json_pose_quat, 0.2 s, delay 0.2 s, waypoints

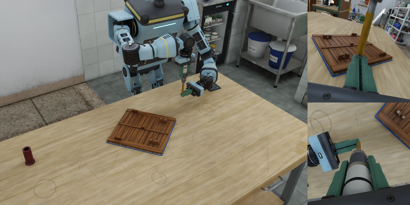R 450 -70 268, 1 0 -100, 2 -100 0, 31. L 450 -61 126, 5 -100 -7, -100 -5 0, 2. Base. Camera 1628 -1096 1143, -67 47 -57, 56 83 3
{"right": {"position": [0.450, -0.070, 0.268], "rotation": [0.001, -1.000, -0.008, -0.005], "gripper": 0.031}, "left": {"position": [0.450, -0.061, 0.126], "rotation": [0.469, 0.529, -0.504, 0.496], "gripper": 0.002}, "base": [0.000, 0.000, 0.000]}

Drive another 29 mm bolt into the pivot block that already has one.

{"right": {"position": [0.448, -0.069, 0.267], "rotation": [0.002, -1.000, -0.008, -0.009], "gripper": 0.001}, "left": {"position": [0.449, -0.061, 0.128], "rotation": [0.471, 0.532, -0.502, 0.493], "gripper": 0.000}}
